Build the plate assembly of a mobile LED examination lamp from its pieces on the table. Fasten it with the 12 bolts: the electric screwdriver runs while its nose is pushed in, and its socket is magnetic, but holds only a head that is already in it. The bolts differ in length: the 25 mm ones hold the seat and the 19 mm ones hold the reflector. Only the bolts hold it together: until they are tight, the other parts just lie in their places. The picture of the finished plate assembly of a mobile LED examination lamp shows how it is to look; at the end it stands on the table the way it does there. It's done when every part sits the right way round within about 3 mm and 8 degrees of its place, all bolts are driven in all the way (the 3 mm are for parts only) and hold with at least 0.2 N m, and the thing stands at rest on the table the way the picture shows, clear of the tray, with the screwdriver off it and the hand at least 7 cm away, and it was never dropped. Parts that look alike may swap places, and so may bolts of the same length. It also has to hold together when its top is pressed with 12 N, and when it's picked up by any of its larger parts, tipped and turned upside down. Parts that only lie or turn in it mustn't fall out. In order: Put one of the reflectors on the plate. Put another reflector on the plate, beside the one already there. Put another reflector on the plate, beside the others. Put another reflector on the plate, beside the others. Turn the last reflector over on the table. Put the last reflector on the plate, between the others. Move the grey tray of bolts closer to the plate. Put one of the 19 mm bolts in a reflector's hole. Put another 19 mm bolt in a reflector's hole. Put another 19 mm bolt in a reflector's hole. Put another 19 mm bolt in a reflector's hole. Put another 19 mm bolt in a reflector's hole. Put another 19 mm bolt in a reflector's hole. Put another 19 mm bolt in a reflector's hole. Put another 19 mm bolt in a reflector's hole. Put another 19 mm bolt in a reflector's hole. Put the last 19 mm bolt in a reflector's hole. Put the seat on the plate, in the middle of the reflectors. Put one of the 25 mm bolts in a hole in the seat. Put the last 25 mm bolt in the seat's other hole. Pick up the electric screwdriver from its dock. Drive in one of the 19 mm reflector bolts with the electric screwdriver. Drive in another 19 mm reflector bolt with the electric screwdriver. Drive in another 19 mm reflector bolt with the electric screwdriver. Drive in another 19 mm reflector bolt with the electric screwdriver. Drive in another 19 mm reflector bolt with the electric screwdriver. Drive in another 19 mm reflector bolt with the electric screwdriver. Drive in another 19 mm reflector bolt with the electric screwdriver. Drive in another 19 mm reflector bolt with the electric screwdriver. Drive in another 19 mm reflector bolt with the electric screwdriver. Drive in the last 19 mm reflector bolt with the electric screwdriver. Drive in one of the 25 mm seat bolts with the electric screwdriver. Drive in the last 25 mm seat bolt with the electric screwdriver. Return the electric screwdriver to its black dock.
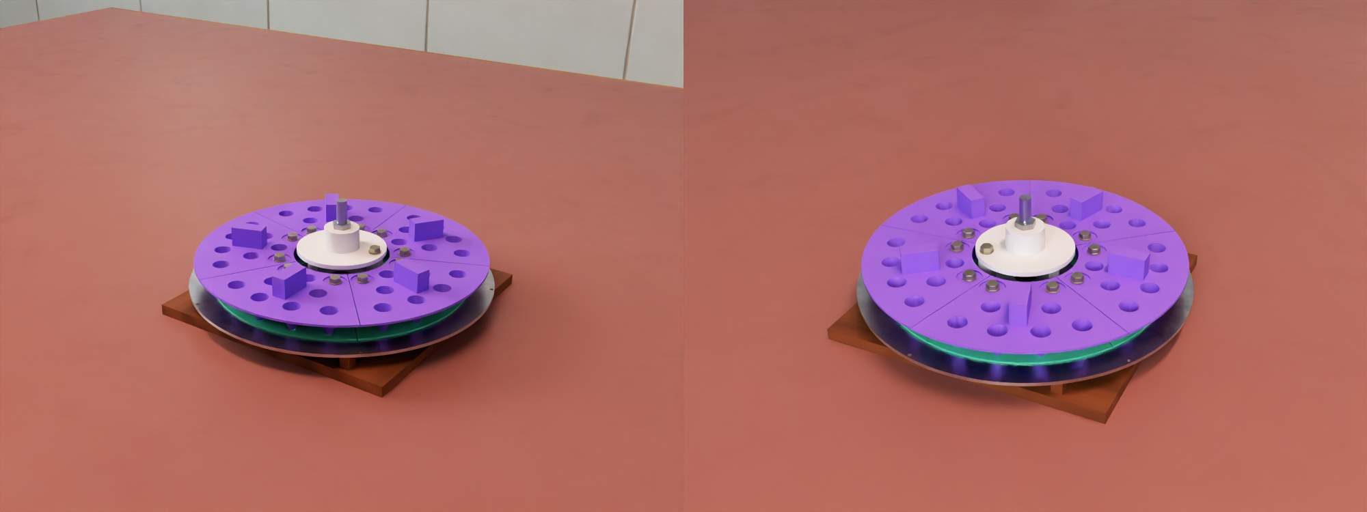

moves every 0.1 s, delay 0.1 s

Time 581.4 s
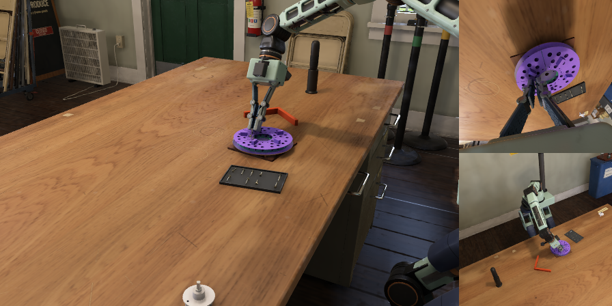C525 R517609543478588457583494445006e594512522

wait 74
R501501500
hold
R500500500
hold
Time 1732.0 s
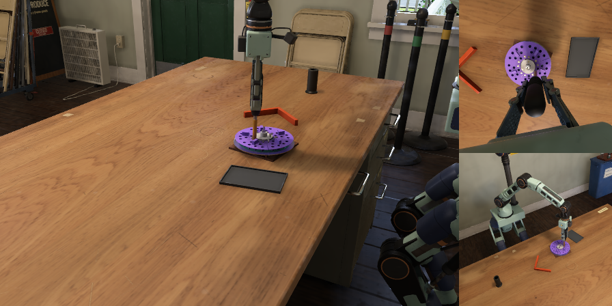C525 R516587529499600501497501400032e598484531

hold
hold
hold
hold
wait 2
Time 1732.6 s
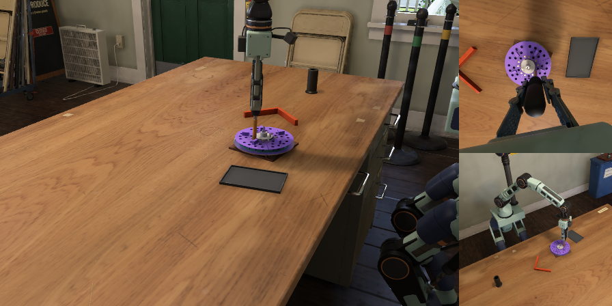C525 R516587529499600501497501400032e598484531

hold
hold
hold
hold
hold
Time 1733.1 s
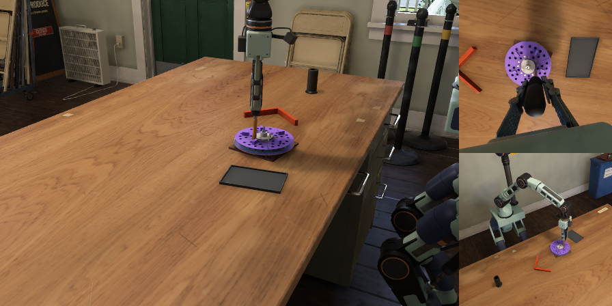C525 R516587529499600501497501400032e598484531

hold
hold
hold
hold
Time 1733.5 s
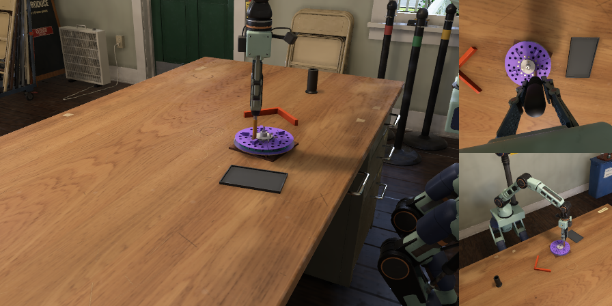C525 R516587529499600501497501400032e598484531

hold
hold
hold
hold
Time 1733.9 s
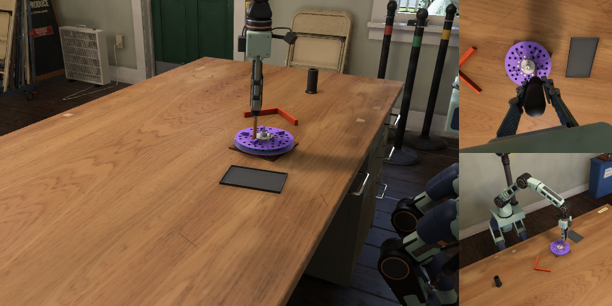C525 R516587529499600501497501400032e598484531

hold
hold
hold
hold
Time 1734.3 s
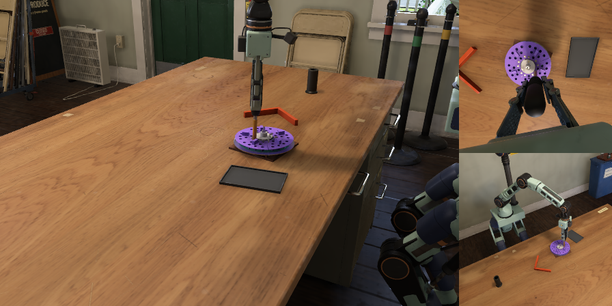C525 R516587529499600501497501400032e598484531

hold
hold
hold
hold
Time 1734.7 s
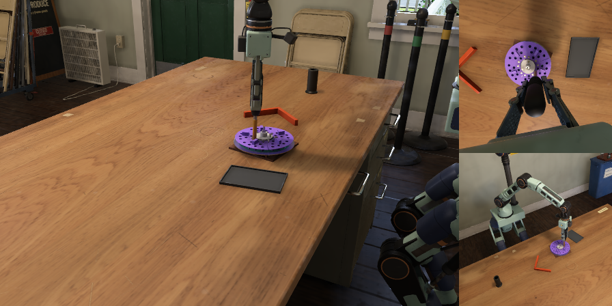C525 R516587529499600501497501400032e598484531

hold
hold
hold
hold
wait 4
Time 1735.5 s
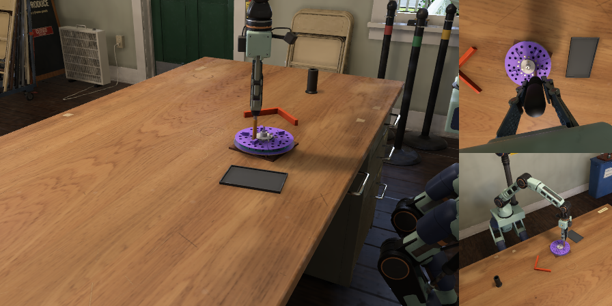C525 R516587529499600501497501400032e598484531

hold
hold
hold
hold
hold
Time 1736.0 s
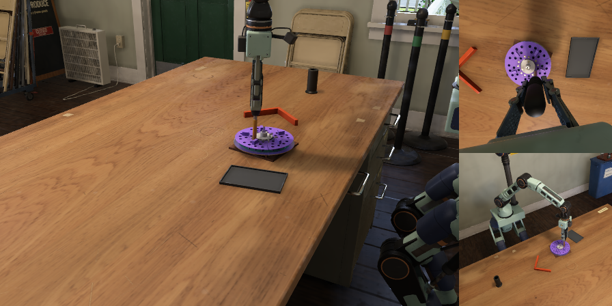C525 R516587529499600501497501400032e598484531

hold
hold
hold
hold
hold
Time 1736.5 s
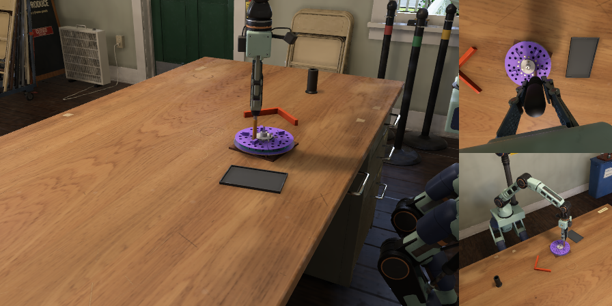C525 R516587529499600501497501400032e598484531

hold
hold
hold
hold
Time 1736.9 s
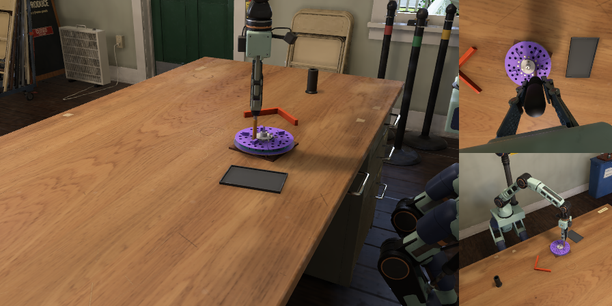C525 R516587529500600501497501400032e598484531

hold
hold
hold
hold
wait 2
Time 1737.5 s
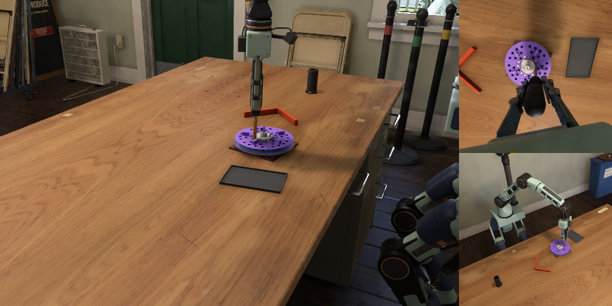C525 R516587529500600501497501400032e598484531

R502500499501500501500
R505500496504500504500
R508501492508500508500
R511502490511501510500
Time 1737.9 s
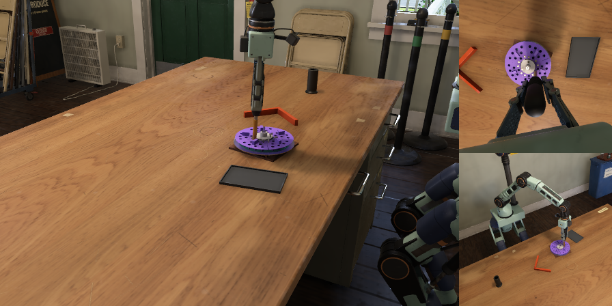C525 R518587527492599508497507400032e603479526

R512503489511501511500
R513504489511500511500
R512505490509500510500
R510504491507500507500
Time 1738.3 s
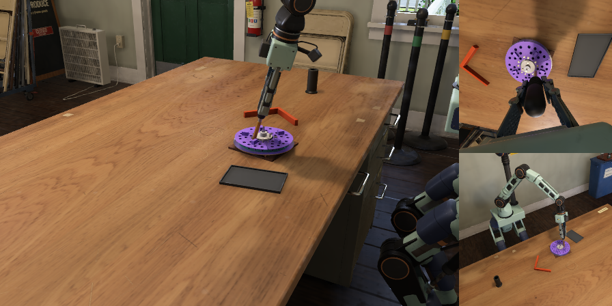C525 R523588523474594523494523403032e614472513

R507503493505500504500
hold
R502498499
R502495499
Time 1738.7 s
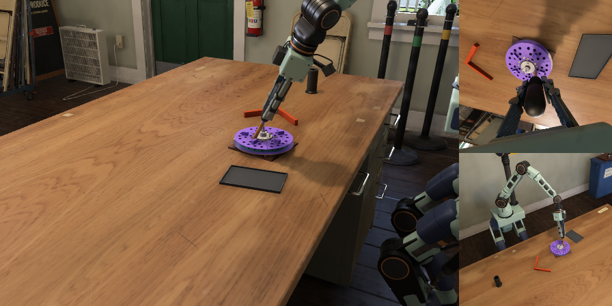C525 R525589521468590530492529405032e617472508

R500491500498500497500
R493487506494500493500
R490487509490501489500
R490490509488500488500
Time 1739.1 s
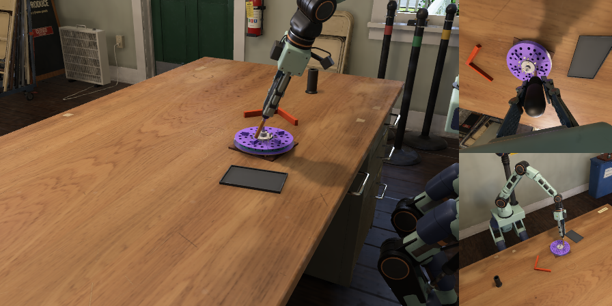C525 R524585522476594524494524403032e614472516

R492495506488500488500
R493497505488500488500
R494498505489500490500
R495498504492500493500
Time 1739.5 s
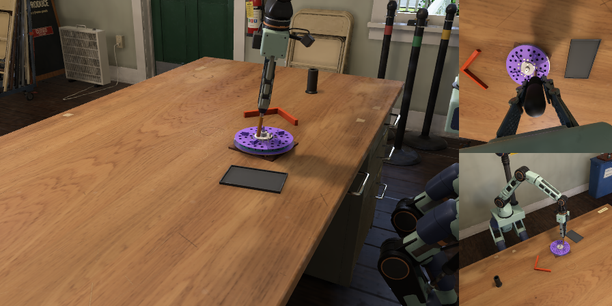C525 R521583525494600507497507400032e604478527

R497498503495500496500
R498499502498500498500
hold
hold
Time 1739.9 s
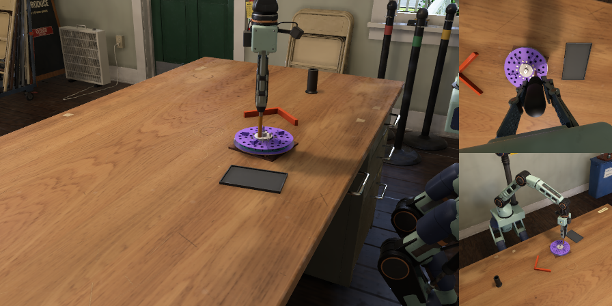C525 R519583526500600500497500400032e601481529

hold
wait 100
R501499500
R503499499
R505499499
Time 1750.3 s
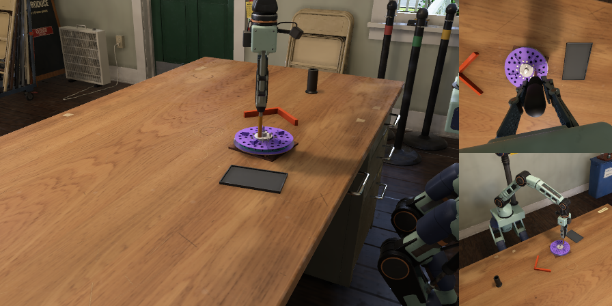C525 R520583526500600501497501400032e602480529

R506499499
R505500499
hold
R500501499
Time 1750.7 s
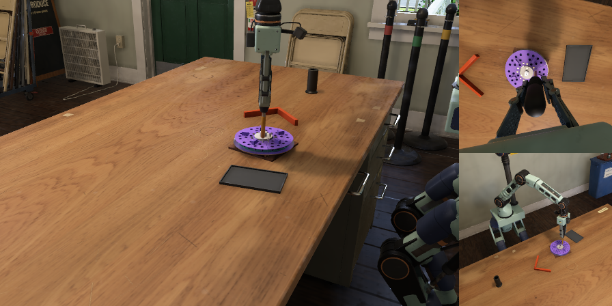C525 R522583526500600501497501400032e603479529

hold
R500501500
hold
hold
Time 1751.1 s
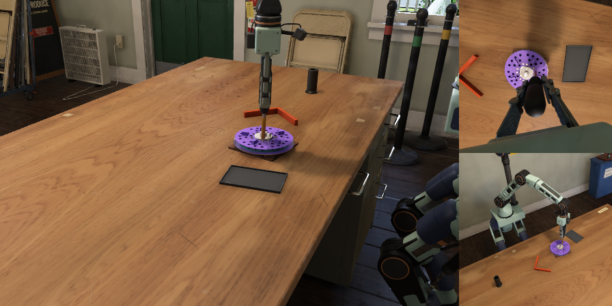C525 R522584526500600501497501400032e603479529

R500500500
hold
R500500500
R501500500
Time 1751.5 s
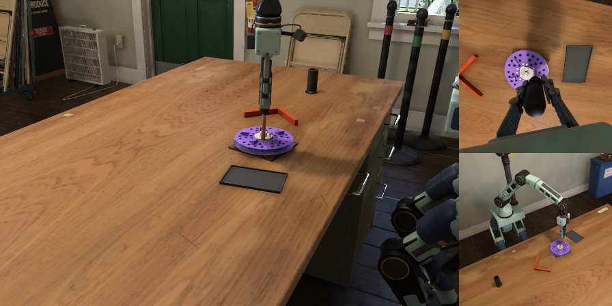C525 R522584526500600501497501400032e603480529

hold
R500500500
R500501500
R501501500
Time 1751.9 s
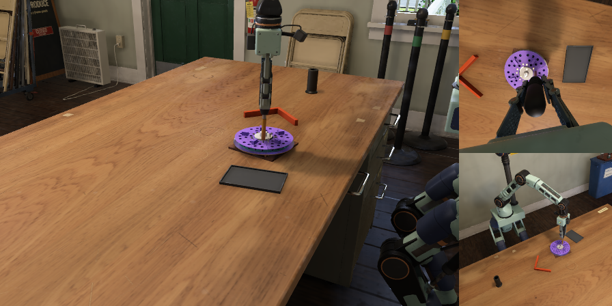C525 R522585526500600501497501400032e603480529

R501500500
hold
hold
hold
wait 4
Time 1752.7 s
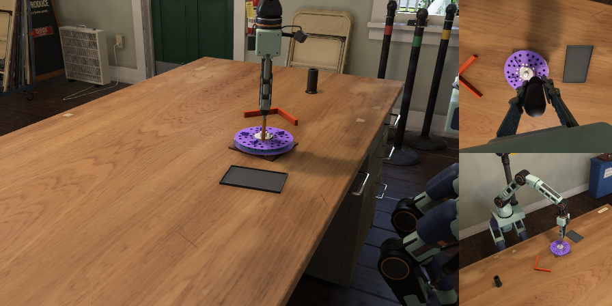C525 R522585526500600501497501400032e603479529

hold
hold
hold
hold
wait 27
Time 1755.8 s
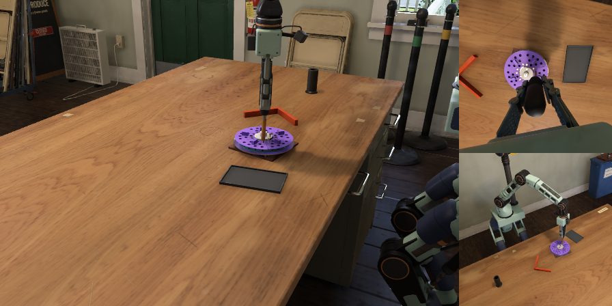C525 R522585526500600501497501400032e603479529

hold
hold
hold
hold
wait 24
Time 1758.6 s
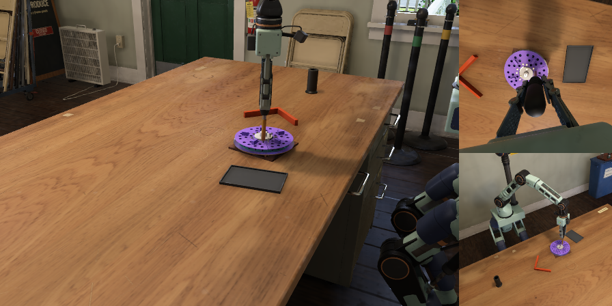C525 R522585526500600501497501400032e603479529

hold
hold
hold
hold
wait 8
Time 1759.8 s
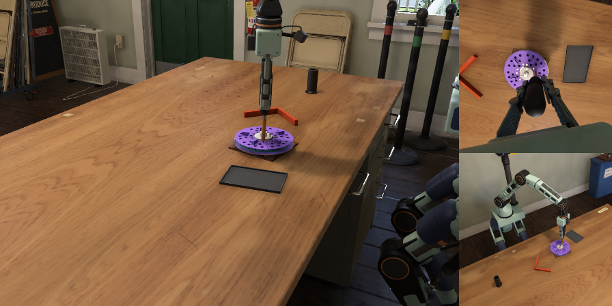C525 R522585526500600501497501400032e603479529

hold
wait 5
R500501500
R500502500
R500504500
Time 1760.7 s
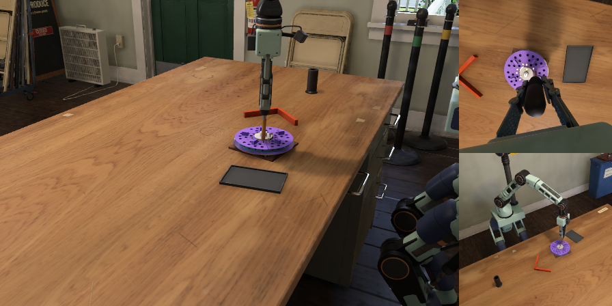C525 R522585526500600501497501400032e603480529

R501505500
R501505500
hold
hold
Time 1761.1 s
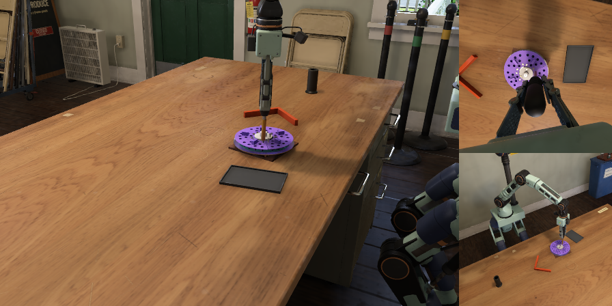C525 R522585526499600501497501400032e603480529

R500505500
hold
hold
R501504500500500500500
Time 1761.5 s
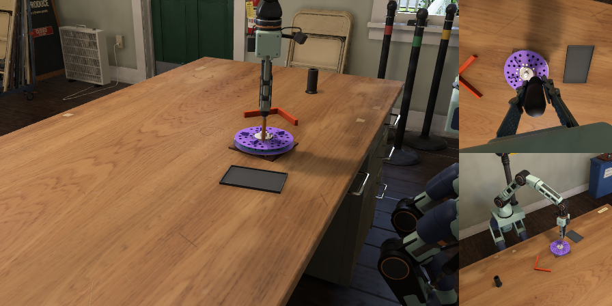C525 R522586526500600501497501400032e602480529

hold
hold
R500504501
hold
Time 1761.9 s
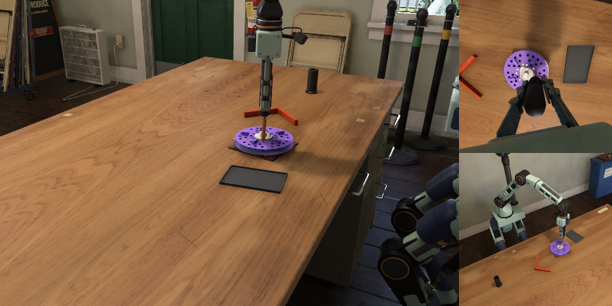C525 R522586526500600501497501400032e602480529

hold
hold
hold
R500504501
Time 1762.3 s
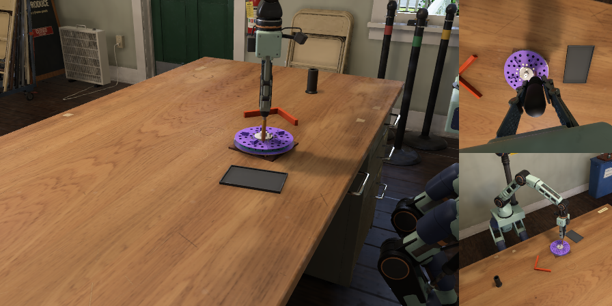C525 R522586526500600501497501400032e602480529

hold
hold
R500504500
hold
